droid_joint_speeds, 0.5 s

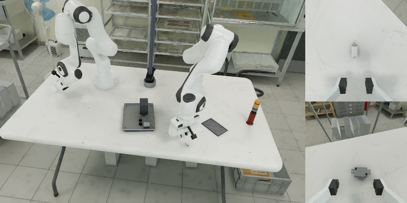R joints -22 15 -25 159 -115 46 -4, 224 -681 57, -23 -78 -59, -96 29 0, 64. L joints -28 33 33 127 -37 29 -111, 588 287 48, -1 0 -100, 58 -82 -1, 34. Camera 1648 196 1075, -80 -8 -60, -13 99 4

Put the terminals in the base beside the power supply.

[-0.02, 0.01, -0.02, 0.02, -0.06, 0.04, 0.05, 0.21, 0.00, 0.00, 0.00, 0.00, 0.00, 0.00, 0.00, 0.58]
